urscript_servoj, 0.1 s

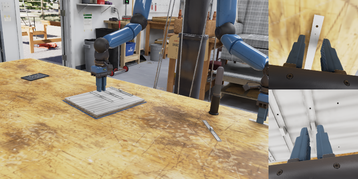R joints 2 9 69 0 -78 98, 480 -230 820, 0 0 -100, 98 -18 0, 17. L joints 60 0 74 0 -74 25, 248 502 789, 0 0 -100, -100 10 0, 32. Torso joints 832. Base. Camera 1425 594 1244, -79 -52 -32, -56 83 5
servoj([0.0371, 0.1648, 1.2022, 0.0029, -1.3667, 1.7191]) # right
rq_move(210) # right
servoj([1.0422, -0.0021, 1.2998, -0.0025, -1.2951, 0.4304]) # left
rq_move(167) # left
set_torso([0.832])
set_base([0.000, 0.000, 0.0000])

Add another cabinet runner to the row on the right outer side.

servoj([0.0377, 0.1564, 1.2508, 0.0031, -1.4084, 1.7187]) # right
servoj([1.0435, 0.0088, 1.2527, -0.0029, -1.2575, 0.4293]) # left
set_base([0.000, 0.000, -0.0001])
